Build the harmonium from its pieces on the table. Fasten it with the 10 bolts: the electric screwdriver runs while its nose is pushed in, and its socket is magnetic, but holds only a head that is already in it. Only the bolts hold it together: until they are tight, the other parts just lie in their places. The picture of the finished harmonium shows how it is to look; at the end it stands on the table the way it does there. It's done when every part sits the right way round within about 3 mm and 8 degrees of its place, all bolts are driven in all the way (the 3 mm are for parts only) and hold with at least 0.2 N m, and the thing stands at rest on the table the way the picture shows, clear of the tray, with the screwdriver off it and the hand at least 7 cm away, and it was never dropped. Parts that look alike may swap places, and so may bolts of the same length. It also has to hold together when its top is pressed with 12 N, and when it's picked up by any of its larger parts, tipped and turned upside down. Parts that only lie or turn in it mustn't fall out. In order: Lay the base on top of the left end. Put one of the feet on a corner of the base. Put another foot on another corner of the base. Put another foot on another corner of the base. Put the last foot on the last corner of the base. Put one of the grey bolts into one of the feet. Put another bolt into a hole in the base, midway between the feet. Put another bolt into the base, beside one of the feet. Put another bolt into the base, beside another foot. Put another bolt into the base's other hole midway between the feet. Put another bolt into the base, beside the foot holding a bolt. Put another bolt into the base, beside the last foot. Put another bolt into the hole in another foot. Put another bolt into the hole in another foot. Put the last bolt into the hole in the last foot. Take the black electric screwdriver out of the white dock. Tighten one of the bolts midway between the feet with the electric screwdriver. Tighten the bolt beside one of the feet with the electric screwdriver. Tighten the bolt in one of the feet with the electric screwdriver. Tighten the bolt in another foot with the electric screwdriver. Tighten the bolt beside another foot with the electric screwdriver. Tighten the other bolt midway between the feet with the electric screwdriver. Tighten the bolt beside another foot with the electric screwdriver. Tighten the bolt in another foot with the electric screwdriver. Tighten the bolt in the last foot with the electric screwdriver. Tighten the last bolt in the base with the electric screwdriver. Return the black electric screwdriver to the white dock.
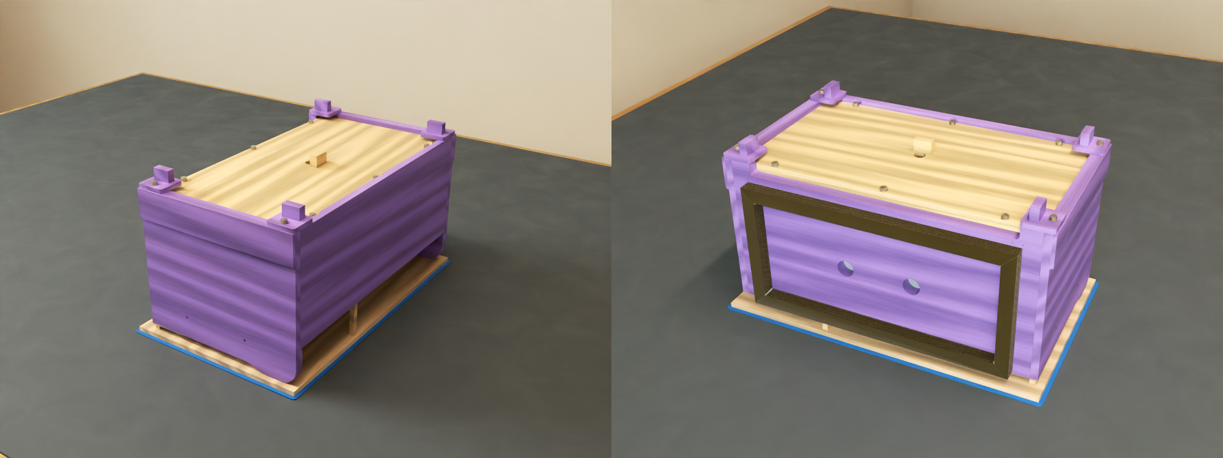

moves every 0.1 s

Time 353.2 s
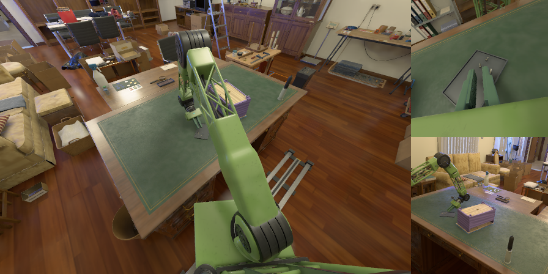C550 R496681416549547427416503446014e489551402 E495550

R499504500
hold
R500500500500500501500
hold
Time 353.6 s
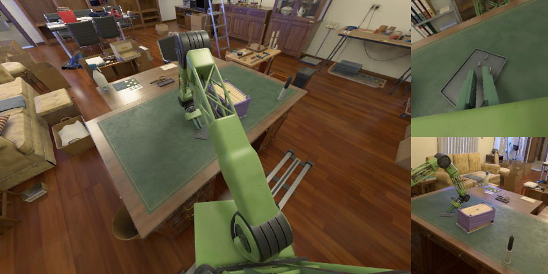C550 R496682415549547427416503446014e489552402 E495550

hold
hold
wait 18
R503501496
R507501490
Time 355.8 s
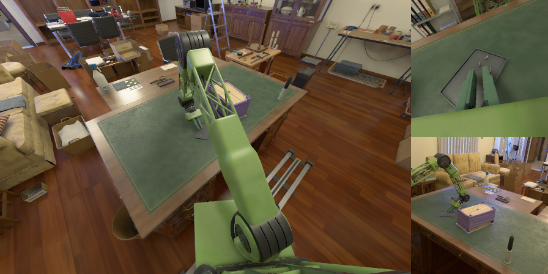C550 R496682415549547427416503446014e489551402 E495550

R509503486
R510505484
R508506487
R505505492
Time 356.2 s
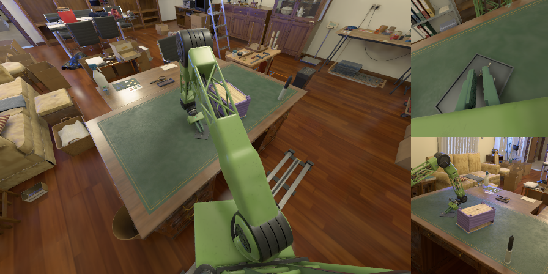C550 R500684409549547427416503446014e490550402 E495550

R502505496
R501505498
hold
hold
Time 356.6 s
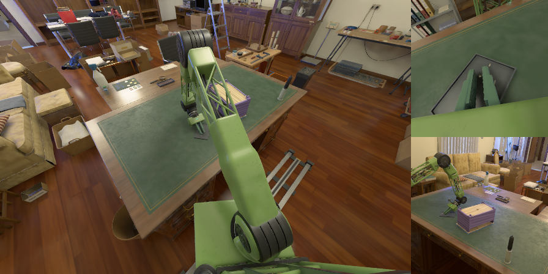C550 R501686407549547427416503446014e490551402 E495550

R500500500500500500486
hold
hold
hold
